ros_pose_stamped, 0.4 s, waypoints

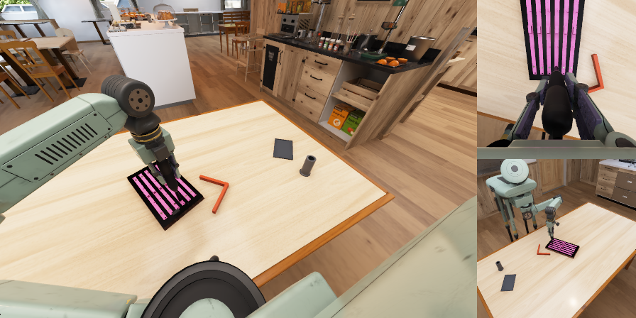R 603 22 170, 0 0 -100, 37 -93 0, 31. Base. Head -26 45. Camera 228 -36 550, 63 -31 -71, -44 -90 0
pose: {position: {x: 0.6035, y: 0.0224, z: 0.1696}, orientation: {x: -0.983, y: -0.186, z: -0.002, w: 0.001}}
gripper: {position: 0.0306}
base: {forward: 0.0000, left: 0.0000, turn_left: 0.000}
head: {pan: -0.456, tilt: 0.787}

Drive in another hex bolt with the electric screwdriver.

pose: {position: {x: 0.6037, y: 0.0222, z: 0.1656}, orientation: {x: -0.983, y: -0.185, z: -0.003, w: 0.000}}
gripper: {position: 0.0005}
